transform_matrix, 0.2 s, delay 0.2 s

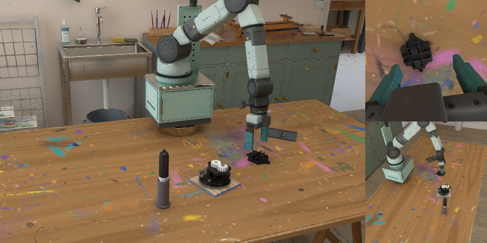R 389 181 85, 5 3 -100, 47 -88 0, 93. Camera 1626 -619 775, -86 34 -39, 35 94 4
matrix: 0.882 0.468 0.054 0.389 0.467 -0.884 0.029 0.181 0.061 0.000 -0.998 0.085; gripper: 0.093

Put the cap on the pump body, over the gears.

matrix: 0.881 0.473 0.000 0.378 0.473 -0.881 0.003 0.202 0.001 -0.002 -1.000 0.062
